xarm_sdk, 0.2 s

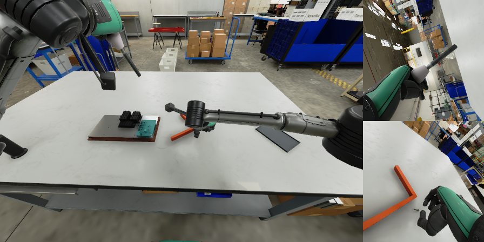R 557 -66 24, 2 -1 -100, 87 -49 2, 4, tips 17 33 106, 18 61 107, 6 44 74, -10 40 66, -21 39 59. L 583 230 384, 66 69 -29, -75 64 -19, 0, tips 15 -62 116, 21 -47 118, 4 -28 113, -9 -36 72, -23 -36 70. Base. Head 2 29. Camera 200 3 433, 73 2 -69, 3 -100 -1
right.set_servo_cartesian([556.7, -66.2, 23.8, 178.9, -0.1, 60.7])
right.set_gripper_position(37)
right.move_thumb(17.2, 33.0, 106.5)
right.move_index(18.2, 60.6, 107.4)
right.move_middle(6.4, 43.6, 74.0)
right.move_ring(-9.9, 40.4, 65.7)
right.move_little(-21.5, 38.7, 59.3)
left.set_servo_cartesian([582.9, 229.6, 383.7, -147.3, 69.9, -99.3])
left.set_gripper_position(0)
left.move_thumb(15.2, -62.0, 116.3)
left.move_index(21.4, -46.7, 118.2)
left.move_middle(3.6, -28.5, 112.8)
left.move_ring(-9.2, -35.5, 72.4)
left.move_little(-22.9, -35.7, 70.1)
base.move(0.0, 0.0, 0.0)
head.move(1.5, 28.9)

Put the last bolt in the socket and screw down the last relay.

right.set_servo_cartesian([557.4, -62.5, 13.5, 178.9, -0.1, 58.9])
right.set_gripper_position(40)
right.move_thumb(17.3, 32.3, 106.5)
right.move_index(18.1, 60.8, 107.5)
right.move_middle(6.3, 43.7, 73.8)
right.move_ring(-9.9, 40.4, 65.5)
right.move_little(-21.3, 38.7, 58.9)
left.set_servo_cartesian([582.4, 229.4, 384.5, -147.8, 69.6, -99.8])
left.set_gripper_position(5)
left.move_thumb(27.1, -74.9, 107.5)
left.move_index(19.3, -35.5, 112.2)
left.move_middle(3.5, -27.6, 111.3)
left.move_ring(-9.4, -38.9, 64.7)
left.move_little(-21.2, -39.3, 59.4)
base.move(0.0, -0.1, 0.0)
